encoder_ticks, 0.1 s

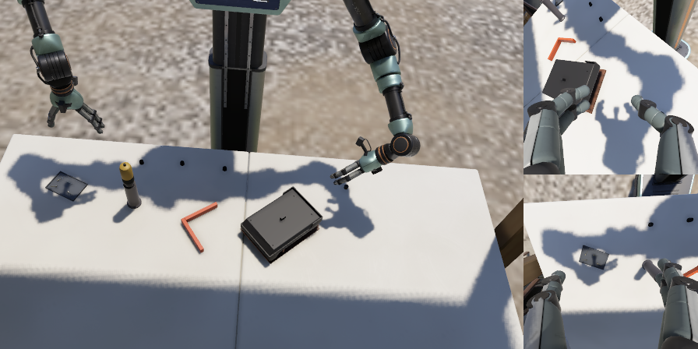R joints -41 85 112 68 -54 -63, 311 -467 1018, 0 0 -100, 0 100 0, 126, tips 0 -75 146, 12 74 147, -12 74 147. L joints -4 36 64 82 -83 -69, 340 365 904, -1 -68 -73, -76 48 -44, 59, tips 0 38 146, 12 -37 147, -12 -38 146. Torso joints 938. Base. Camera 1280 49 2164, -59 4 -81, -4 100 7
1580,3019,3321,2824,1433,1335,126,0,-75,146,12,74,147,-12,74,147,1999,2462,2780,2976,1105,1264,59,0,38,146,12,-37,147,-12,-38,146,938,0,0,2048

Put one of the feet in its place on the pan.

1580,3018,3321,2823,1433,1334,126,0,-75,146,12,74,147,-12,74,147,1940,2508,2753,3117,1150,1326,43,0,27,146,12,-26,147,-12,-26,146,938,0,0,2048
